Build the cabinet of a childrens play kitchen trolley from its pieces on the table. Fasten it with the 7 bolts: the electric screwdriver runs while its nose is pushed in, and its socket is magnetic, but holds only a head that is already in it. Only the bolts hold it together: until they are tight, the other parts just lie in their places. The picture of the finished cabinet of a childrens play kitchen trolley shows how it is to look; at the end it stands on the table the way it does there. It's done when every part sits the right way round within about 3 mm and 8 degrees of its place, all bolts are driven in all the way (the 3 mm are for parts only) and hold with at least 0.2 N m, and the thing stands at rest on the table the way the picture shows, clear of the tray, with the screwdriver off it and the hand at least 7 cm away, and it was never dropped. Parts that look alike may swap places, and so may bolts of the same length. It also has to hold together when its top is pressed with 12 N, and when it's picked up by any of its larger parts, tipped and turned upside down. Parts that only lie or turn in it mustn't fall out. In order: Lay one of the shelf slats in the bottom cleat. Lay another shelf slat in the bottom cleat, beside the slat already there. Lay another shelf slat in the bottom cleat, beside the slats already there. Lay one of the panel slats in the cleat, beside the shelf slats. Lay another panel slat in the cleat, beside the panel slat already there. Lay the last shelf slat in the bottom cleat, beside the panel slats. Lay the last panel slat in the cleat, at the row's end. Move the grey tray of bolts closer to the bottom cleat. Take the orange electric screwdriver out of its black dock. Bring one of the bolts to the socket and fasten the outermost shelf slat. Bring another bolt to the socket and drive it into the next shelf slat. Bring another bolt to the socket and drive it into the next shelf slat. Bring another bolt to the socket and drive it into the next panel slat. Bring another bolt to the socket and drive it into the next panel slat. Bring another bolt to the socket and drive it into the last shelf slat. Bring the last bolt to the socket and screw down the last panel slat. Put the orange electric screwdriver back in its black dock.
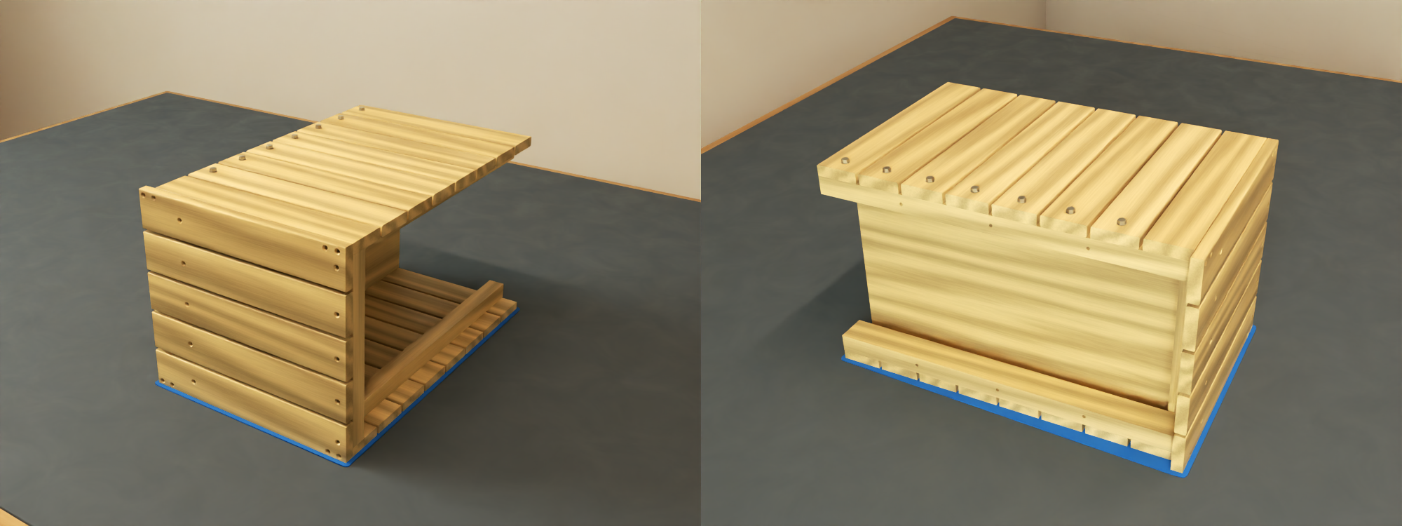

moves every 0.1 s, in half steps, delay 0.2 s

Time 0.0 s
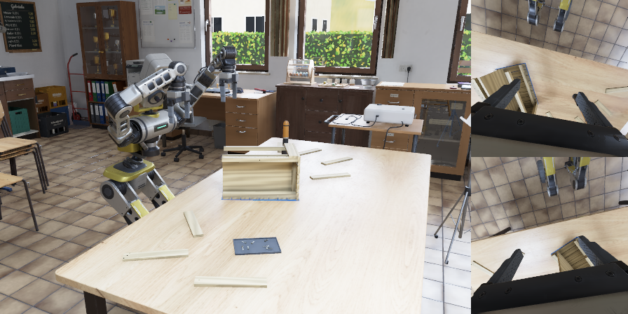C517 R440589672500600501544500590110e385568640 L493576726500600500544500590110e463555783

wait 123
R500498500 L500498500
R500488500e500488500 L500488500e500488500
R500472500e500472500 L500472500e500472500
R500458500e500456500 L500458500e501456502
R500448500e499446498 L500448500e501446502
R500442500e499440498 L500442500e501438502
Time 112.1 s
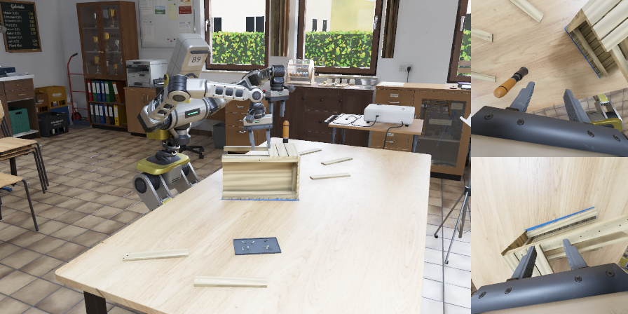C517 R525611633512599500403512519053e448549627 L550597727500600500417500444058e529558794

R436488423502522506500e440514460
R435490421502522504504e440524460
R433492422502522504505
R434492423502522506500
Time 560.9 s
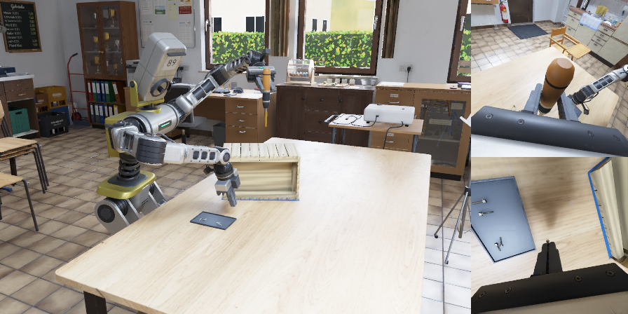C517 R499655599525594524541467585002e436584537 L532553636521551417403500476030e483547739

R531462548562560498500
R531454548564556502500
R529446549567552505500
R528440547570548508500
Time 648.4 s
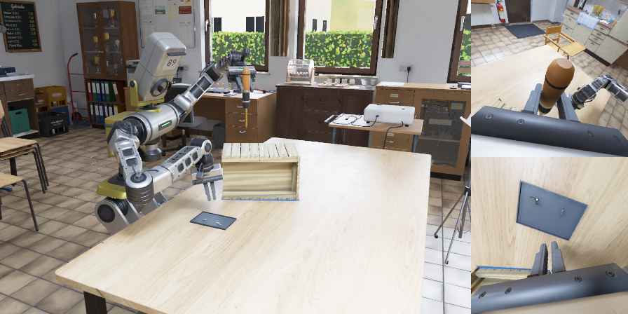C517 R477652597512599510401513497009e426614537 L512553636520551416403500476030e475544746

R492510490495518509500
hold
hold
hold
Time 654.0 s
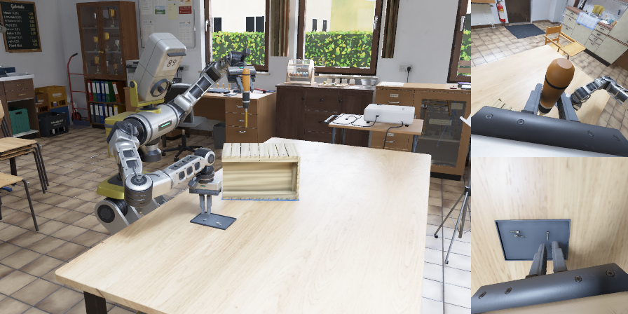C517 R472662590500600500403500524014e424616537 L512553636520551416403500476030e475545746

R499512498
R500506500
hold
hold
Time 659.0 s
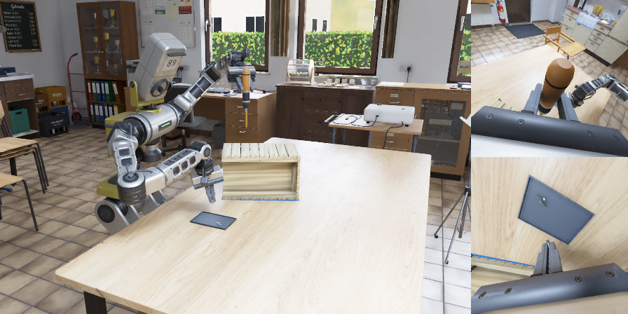C517 R479650598518596523408525471002e420613534 L512553636520551416403500476030e475545746

R532450541509438449500
R531448539506440446500e492496497
R531446539503444440500
R531444539502446436500
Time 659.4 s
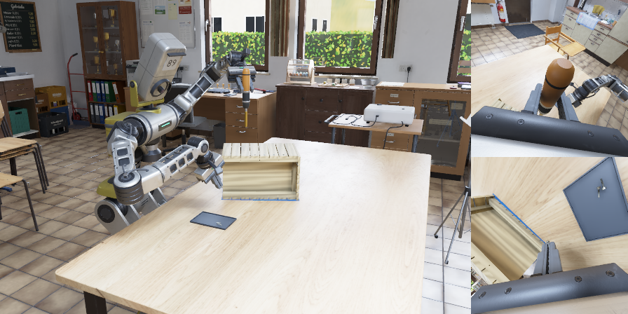C517 R486639607534583544446555437002e419612533 L512553636520551416403500476030e475545746

R530444542499450434500
R530444542498454432500
R529444540496458428500
R527444539494464427500
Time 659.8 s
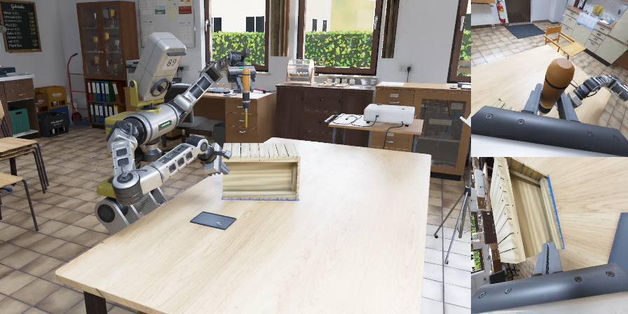C517 R493627616547564561504568427002e418613534 L512553636520551416403500476030e475544746

R527444539491468426500
R526442537490472424500
R526448537491478426500e519518514
R527454539492484432500
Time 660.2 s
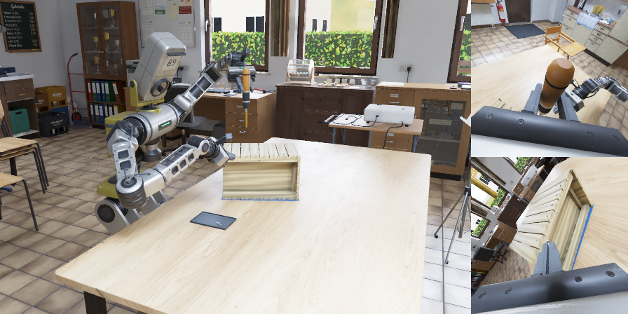C517 R499615624555539574557547432002e420617536 L512553636520551416403500476030e475544746

R528464541493490447500
R528478541496494463500
R526492537498496479500
R523502534
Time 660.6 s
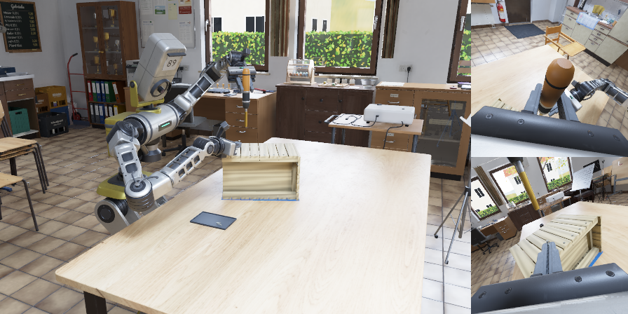C517 R505604633559515579579509440002e426621540 L512553636520551416403500476030e475545746

R520504527
R514504518
R506500510
hold
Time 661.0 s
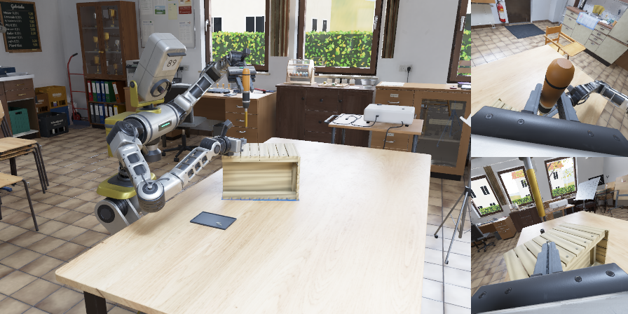C517 R510604640559510580581501441002e433625546 L512553636520551416403500476030e475545746

hold
hold
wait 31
L499508503
L500522504
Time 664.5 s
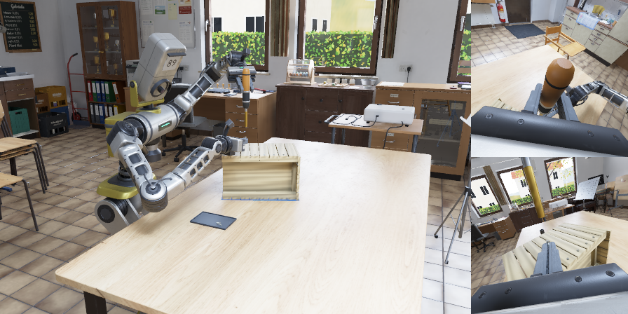C517 R511604641559511580581501441002e434625547 L512553636520551416403500476030e475545746

L502534504
L501540502
L499534503
R500500500 L499522503
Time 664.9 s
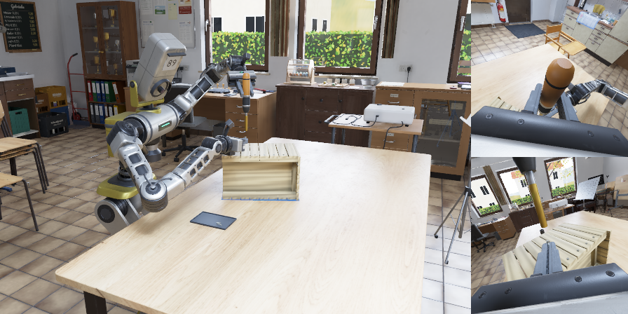C517 R511604641559511580581501441002e434625547 L512559637520551416403500476030e475546748

L500510500
hold
hold
hold
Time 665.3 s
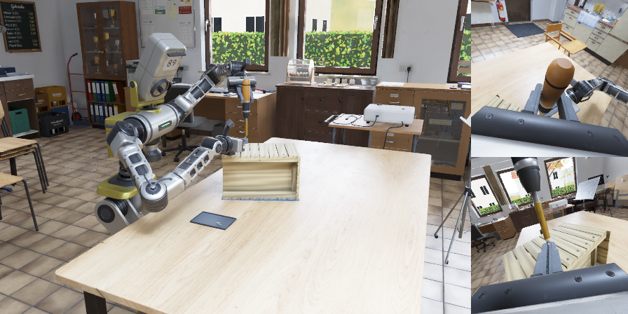C517 R511604641559511580581501441002e434625547 L512563637520551416403500476030e476548749

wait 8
L498502501
L498504501
L498506501
L500506500
L500508500
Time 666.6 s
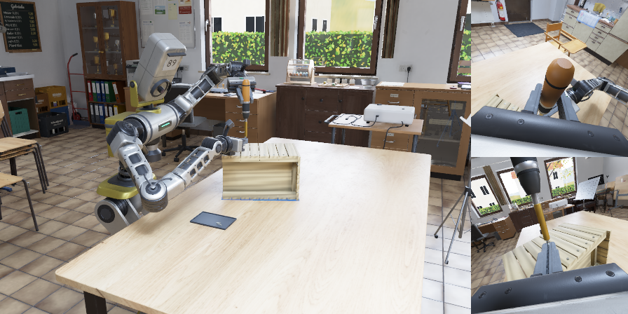C517 R511604641559511580581501441002e434625547 L512564637520551416403500476030e476548749

L500508500e496496502
L500508500
L498508501
L498510501
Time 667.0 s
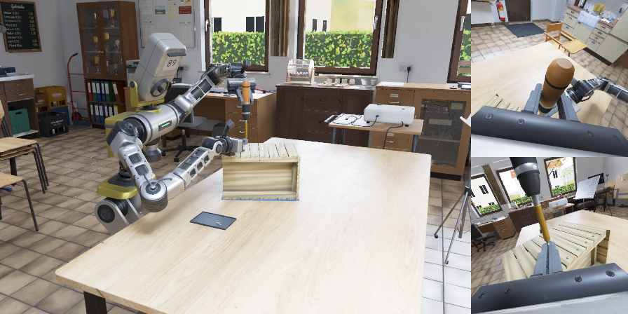C517 R511605641559512580581501441002e434625547 L512565637520551416403500476030e475548749

L500510500
L499510498
L500512500
L500512500
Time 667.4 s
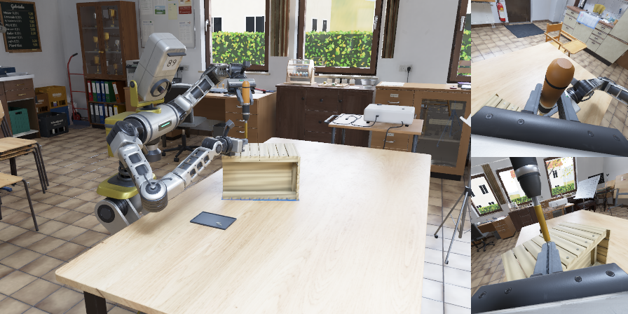C517 R511605641559512580581501441002e434625547 L512565637521550416403500476030e475548750

L500510500
L500510500
hold
L500506500
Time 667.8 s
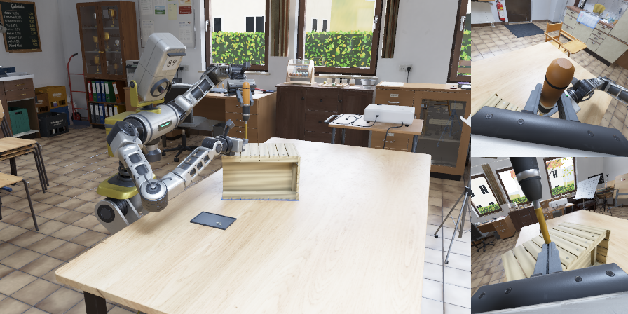C517 R511604641559512580581501441002e434625547 L512566637520550416403499476030e475548750

L500502500
L500498500
L498498501
hold
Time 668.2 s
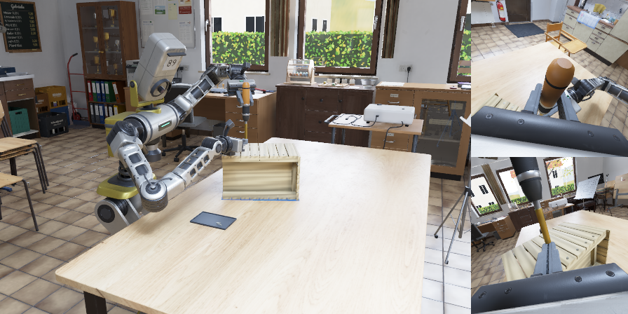C517 R511604641559511580581501441001e434625547 L512566637521550416403500476030e475548750

hold
L500502500
hold
hold
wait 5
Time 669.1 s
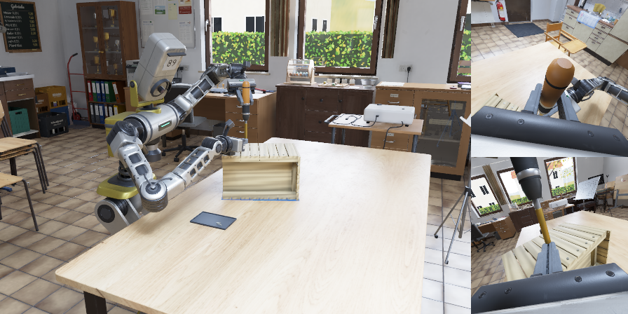C517 R511604641559511580581501441002e434625547 L512566637520551416403500476030e475548749

hold
R499498498500500500514
R499498498500500500505
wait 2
R500504500500500500507
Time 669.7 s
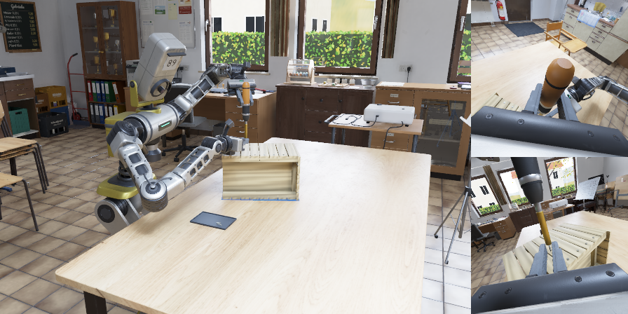C517 R511604641559511580581501441010e434625547 L512566637521551416403500476030e475548749

R499504498
R498502494500500500529 L501494502
R491500489 L501494502
R483500479500500500521
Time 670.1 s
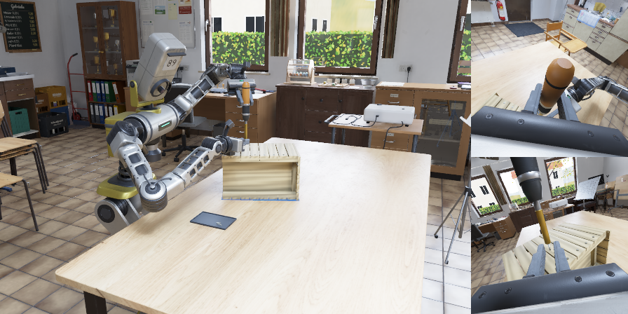C517 R511604641559511580581501441032e434625547 L512566637520551416403500476030e475548749

R476500469 L497502499
R472500464500500500507 L497510499
R476500469 L500524500
R484500476 L502534499
